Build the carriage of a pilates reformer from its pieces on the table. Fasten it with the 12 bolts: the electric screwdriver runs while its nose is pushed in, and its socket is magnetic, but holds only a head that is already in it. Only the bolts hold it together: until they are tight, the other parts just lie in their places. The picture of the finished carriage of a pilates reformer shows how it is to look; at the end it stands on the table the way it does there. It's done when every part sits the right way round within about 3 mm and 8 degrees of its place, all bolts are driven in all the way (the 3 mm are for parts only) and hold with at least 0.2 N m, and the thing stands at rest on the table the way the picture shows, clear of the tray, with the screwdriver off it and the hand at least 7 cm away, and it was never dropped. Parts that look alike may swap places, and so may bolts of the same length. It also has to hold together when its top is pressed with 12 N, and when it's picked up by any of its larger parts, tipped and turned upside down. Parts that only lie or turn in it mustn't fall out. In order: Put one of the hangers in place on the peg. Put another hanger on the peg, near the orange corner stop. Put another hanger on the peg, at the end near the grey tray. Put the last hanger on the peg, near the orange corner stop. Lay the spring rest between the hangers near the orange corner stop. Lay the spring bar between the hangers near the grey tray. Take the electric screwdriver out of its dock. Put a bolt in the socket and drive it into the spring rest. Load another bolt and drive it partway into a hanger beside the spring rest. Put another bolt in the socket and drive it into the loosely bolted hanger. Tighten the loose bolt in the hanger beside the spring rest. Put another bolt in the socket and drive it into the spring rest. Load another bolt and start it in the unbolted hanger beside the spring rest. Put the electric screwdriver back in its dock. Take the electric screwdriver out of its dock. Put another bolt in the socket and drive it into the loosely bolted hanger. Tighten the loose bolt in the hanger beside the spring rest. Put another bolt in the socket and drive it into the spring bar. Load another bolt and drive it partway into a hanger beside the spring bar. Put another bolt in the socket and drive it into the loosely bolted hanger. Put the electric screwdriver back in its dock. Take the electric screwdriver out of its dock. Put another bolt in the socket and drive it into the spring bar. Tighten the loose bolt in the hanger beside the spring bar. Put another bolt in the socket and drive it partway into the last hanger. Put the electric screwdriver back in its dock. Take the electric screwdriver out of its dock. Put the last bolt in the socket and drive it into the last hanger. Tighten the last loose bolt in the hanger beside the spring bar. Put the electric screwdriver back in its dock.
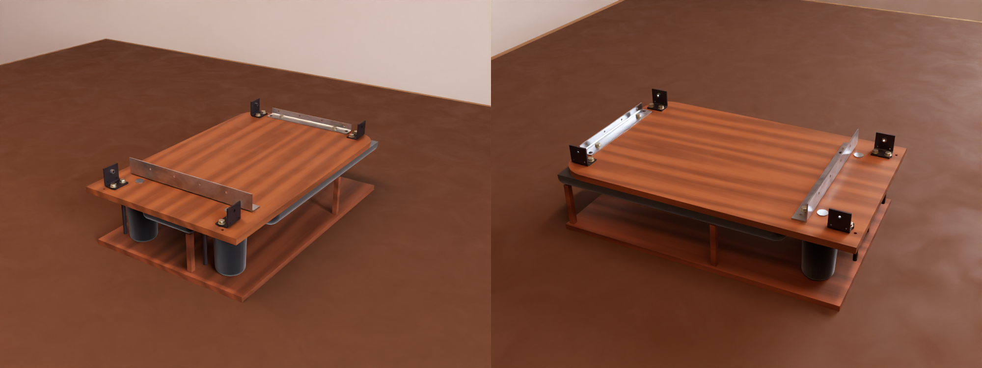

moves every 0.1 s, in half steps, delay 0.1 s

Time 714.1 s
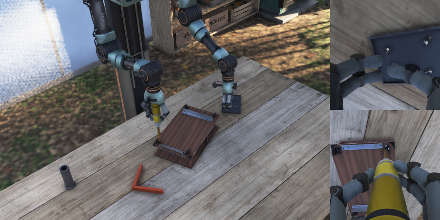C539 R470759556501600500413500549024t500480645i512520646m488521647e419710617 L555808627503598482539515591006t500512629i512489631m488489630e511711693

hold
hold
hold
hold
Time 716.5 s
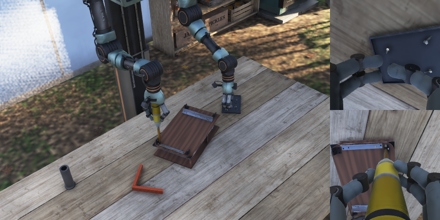C539 R470759556501600500413500549024t500480645i512520646m488521647e419711617 L555808627503598482539515591006t500512629i512489631m488489630e511711693

hold
hold
hold
hold
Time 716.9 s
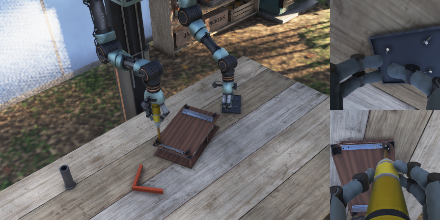C539 R470759556501600500413500549024t500480645i512520646m488521647e419711617 L555808627503598482539515591006t500512629i512489631m488489630e511711693

hold
hold
hold
hold
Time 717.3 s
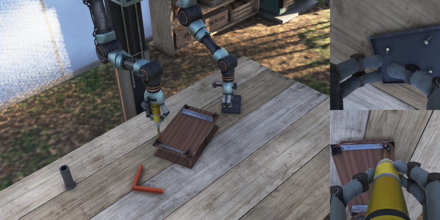C539 R470759556501600500413500549024t500480645i512520646m488521647e419711617 L555808627503598482539515591006t500512629i512489631m488489630e511711693

hold
hold
hold
hold
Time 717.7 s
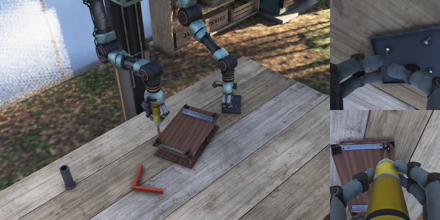C539 R470759556501600500413500549024t500480645i512520646m488521647e419711617 L555808627503598482539515591006t500512629i512489631m488489630e511711693

hold
hold
hold
hold
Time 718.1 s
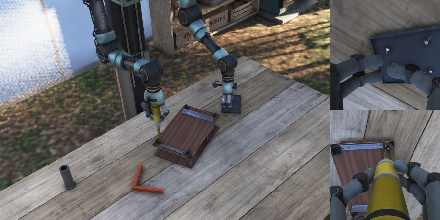C539 R470759556501600500413500549024t500480645i512520646m488521647e419711617 L555808627503598482539515591006t500512629i512489631m488489630e511711693

hold
hold
hold
hold
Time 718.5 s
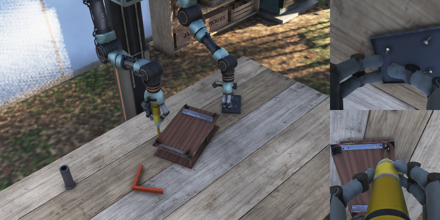C539 R470759556501600500413500549024t500480645i512520646m488521647e419711617 L555808627503598482539515591006t500512629i512489631m488489630e511711693

hold
R499500502
R499502502
R499504502
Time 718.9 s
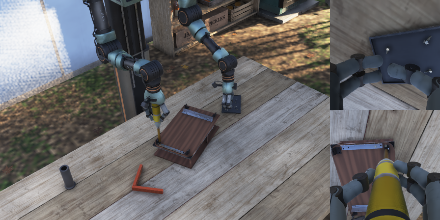C539 R470759556501600500413500549024t500480645i512520646m488521646e419710617 L555808627503598482539516591006t500512629i512489631m488489630e511710693

R499508502
R499508502
R499506502
R499506502
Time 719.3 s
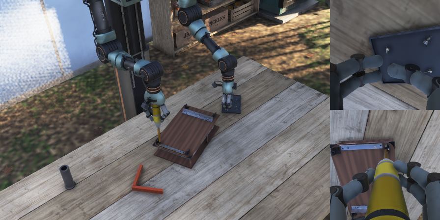C539 R470760556501600500413500549024t500480645i512520646m488521646e419710617 L555808627503598482539516591006t500512629i512489631m488489630e511710693

hold
hold
R497506501
hold
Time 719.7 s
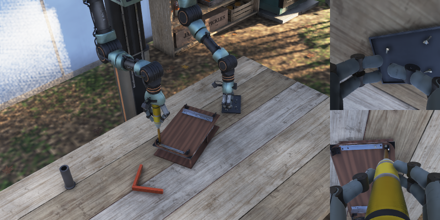C539 R470761556500600500413500549024t500480645i512520646m488521646e419710617 L555808627503598482539516591006t500512629i512489631m488489630e511710693

R497508501
R499508502
R499510502
R497510501
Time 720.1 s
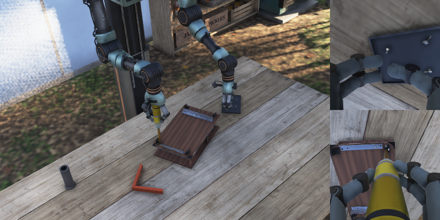C539 R470761556500600500413500549024t500480645i512520646m488521646e419710617 L555808628503598482539516591006t500512629i512489631m488489630e511710693

R497512501
R497514501
R497516501
hold
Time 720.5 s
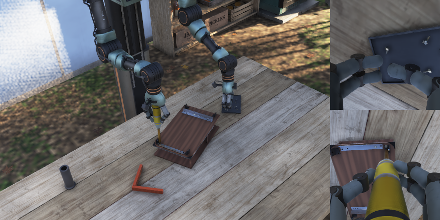C539 R470761556500600500413500549024t500480644i512520646m488521646e419710616 L555808628503598482539516591006t500512629i512489631m488489630e511710692

R497516503
hold
hold
hold
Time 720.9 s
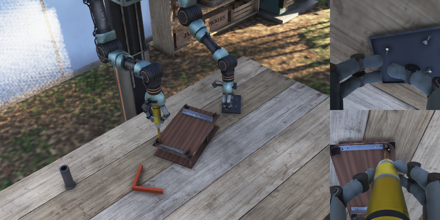C539 R470761556500600500413500549024t500480644i512520646m488521646e419710616 L555808628503598482539516591006t500512629i512489631m488489630e511710692

R497518503501500498500
hold
hold
hold
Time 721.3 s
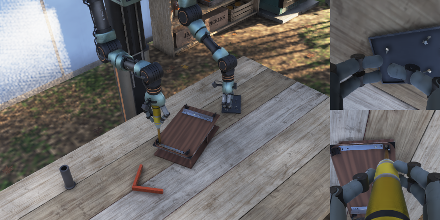C539 R470761556501600500413501549023t500480644i512520646m488522646e419710616 L555808628503598482539516591006t500512629i512489631m488489630e511710692

hold
R497516503
R497512503
R497508503
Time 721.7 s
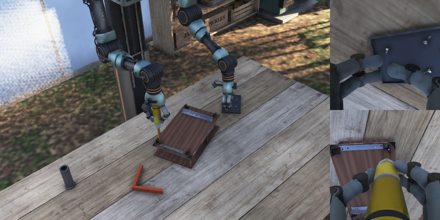C539 R470761556501600500413500549024t500480644i512520646m488521646e419710616 L555808628503598482539516591006t500512629i512489631m488489630e511710692

R497502503
R498498504
R498496504
R498496504
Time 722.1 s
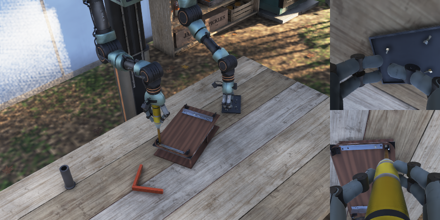C539 R470761556501600501413500549024t500480644i512520646m488521647e419711617 L555808627503598482539515591006t500512629i512489631m488489630e511711693

hold
R499500502
hold
hold
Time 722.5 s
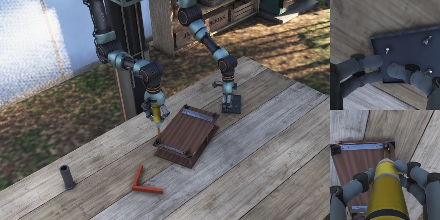C539 R470760556501600500413501549024t500480644i512520646m488521647e419711617 L555808627503598482539515591006t500512629i512489631m488489630e511711693

hold
hold
hold
R499498502
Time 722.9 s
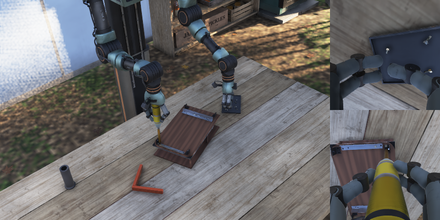C539 R470760556501600500413501549024t500480644i512520646m488521647e419711617 L555808627503598482539515591006t500512629i512489631m488489630e511711693

R499492502
R499486502
R499480502
R499478502
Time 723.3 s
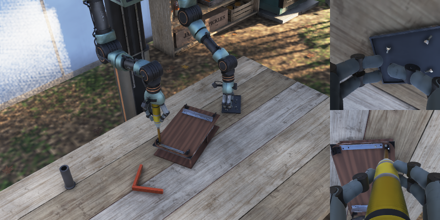C539 R470759556501600501413501549024t500480645i512520646m488521647e418711617 L555808627503598482539515591006t500512629i512489631m488489630e511711693

R499472502
R499462502
R499460502
R499464502
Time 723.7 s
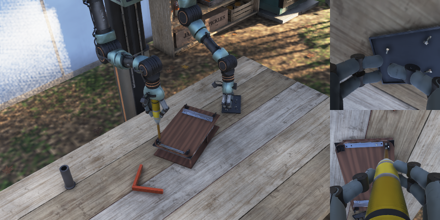C539 R470752556501600500413501549024t500480645i512520646m488521647e419710616 L555808627503598482539515591006t500512629i512489631m488489630e511711693

R499476502
hold
hold
hold
hold
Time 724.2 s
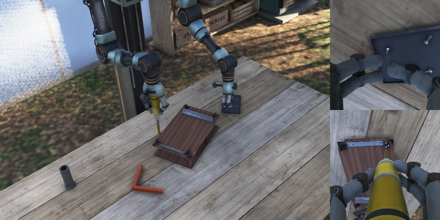C539 R470750556501600501413501549024t500480645i512520646m488521647e419710615 L555808627503598482539515591006t500512629i512489631m488489630e511711693

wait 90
L497508503498496499500
L492520503498490499500
L492524503500490500500
L495520502
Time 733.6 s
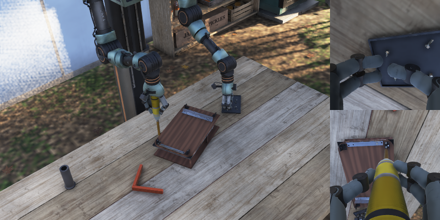C539 R470750556501600501413501549024t500480645i512520646m488521647e419710615 L554811628504598481535516592006t500512629i512489631m488489630e512710691

L497516501
L499510502t500498500i500502500m500501500
L498506504t500495500i500505500m500505500
Li500505500
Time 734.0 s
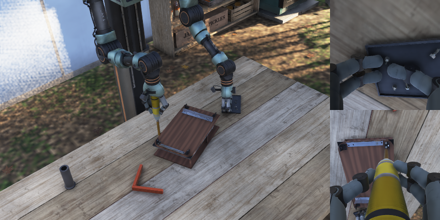C539 R470750556501600501413501549024t500480645i512520646m488521647e419710615 L554814628504598482534516593003t500510628i512490631m488489630e513709689

Lt500497501i500505500m500505500
Lt500501501i500501500m500501500
Lt500499499i500502499m500502499
Lt500497498i500503499m500503498
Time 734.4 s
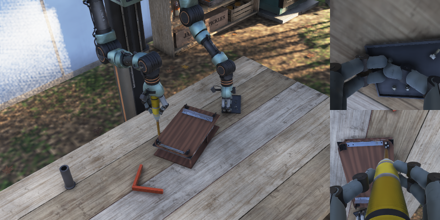C539 R470750556501600501413501549024t500480645i512520646m488521647e419710615 L554814627504598482534516593000t500507628i512495630m488494630e513709689

Lt500496498i500503499m500504498
Lt500498499i500502500m500502499
Lt500499500i500501500m500501500
hold
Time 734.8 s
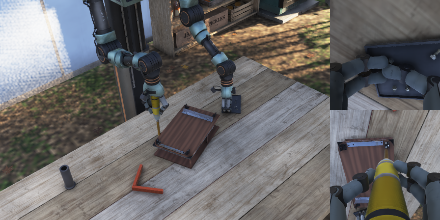C539 R470750556501600501413501549024t500480645i512520646m488521647e419710615 L554814627504598482534516593000t500505628i512496629m488496629e513709689

hold
hold
hold
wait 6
L498494504
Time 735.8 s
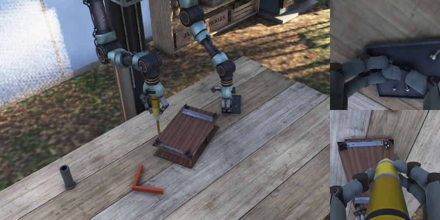C539 R470750556501600501413501549024t500480645i512520646m488521647e419710615 L554814627504598482534516593000t500505628i512496629m488496630e513709689

L499488502
L502480501
L504476500
L505474498
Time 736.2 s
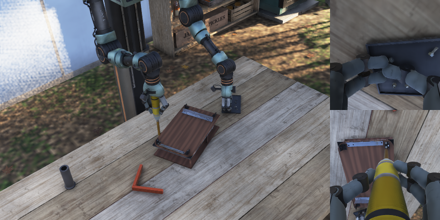C539 R470750556501600501413501549024t500480645i512520646m488521647e419710615 L554812628504598482534516593000t500505628i512496629m488496630e512710691

L504476500
L502484501
hold
hold
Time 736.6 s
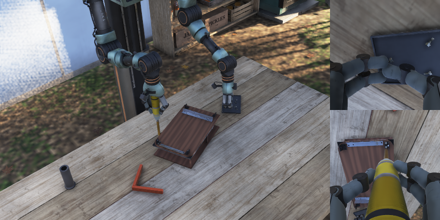C539 R470750556501600501413501549024t500480645i512520646m488521647e419710615 L555808627504598482534516593000t500505628i512496629m488496630e511711693

hold
hold
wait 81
R504492506503496497500 L497496501499494502500
R514486514508486492500 L495492502500482506500
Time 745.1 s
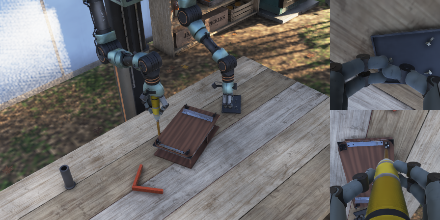C539 R470749556502600502412501548024t500480645i512520646m488521647e419710615 L555808627504598482533516593000t500505628i512496629m488496630e511711693

R526490526513474484500 L489488500497470514500
R542500541521464474500 L486486498497458518500
R550508553527458466500 L481484499497448523500
R555508562528458459500 L480482496496446524500
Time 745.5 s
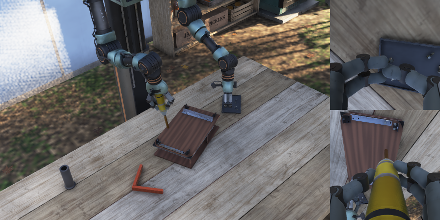C539 R479749564517597519404512526024t500480645i512520646m488521647e419710614 L552805626497598480501520598000t500505628i512496629m488496630e510711694

R554508568525460454500 L480482496497444527500
R555508570524464452500 L478480495499446528500
R556510569523468449500 L478480495501446529500
R556512569521474444500 L479480493501446529500
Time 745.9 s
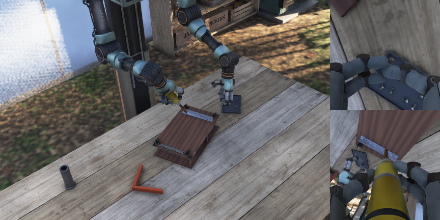C539 R492752579541580543410544504024t500480645i512520646m488521647e418710616 L547801625486596476456516588000t500505628i512496629m488496630e511711695

R558520565518482445500 L480480492503446529500
R558530559516488450500 L480478492505448530500
R548536546512494461500 L482476492507448531500
R532536528505500478500 L480474492509448532500
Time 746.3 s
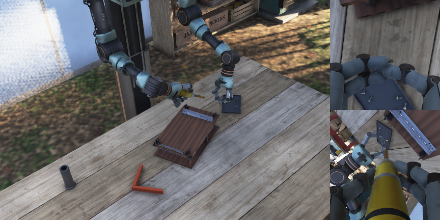C539 R505758592561556557431573502024t500480645i512520646m488521647e420711619 L543797623475593471423499563000t500505628i512496629m488496630e511711696

R515526517501500492500 L477472493509450532500
L476472495510450534500
L478474495512452535500
L479474493512454533500
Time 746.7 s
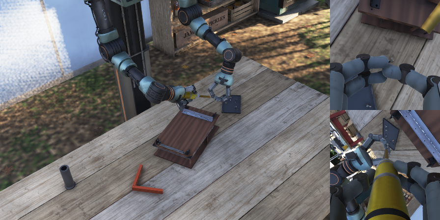C539 R507761593563553557434575503024t500480645i512520646m488521647e421711620 L538791621464587467408473529000t500505628i512496629m488496630e512711697

L483480493510462528500
L486486497509472521500
L492492499505484513500
hold
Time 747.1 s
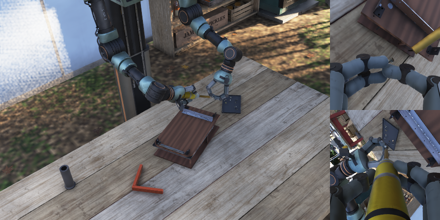C539 R507761593563553557434575503024t500480645i512520646m488521647e421711620 L535788620458584464410458508000t500505628i512496629m488496630e512711698

hold
hold
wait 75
R501500503
R507504503
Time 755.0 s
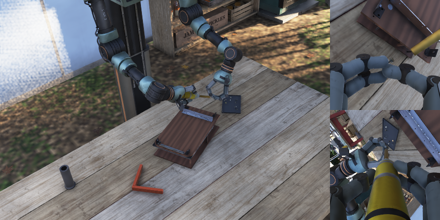C539 R507761593563553557434575503024t500480645i512520646m488521647e422711620 L535788619457583464410457506000t500505628i512496629m488496630e512711698

R513506505
R515508506
R512508507
R508504508
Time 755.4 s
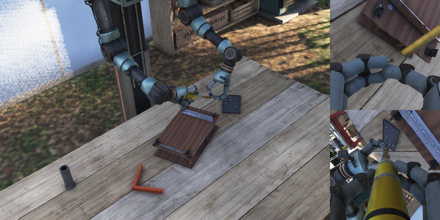C539 R510764594563553557434575503024t500480645i512520646m488521647e425710620 L535788619457583464410457506000t500505628i512496629m488496630e512711698

R504502506
hold
hold
L499496502
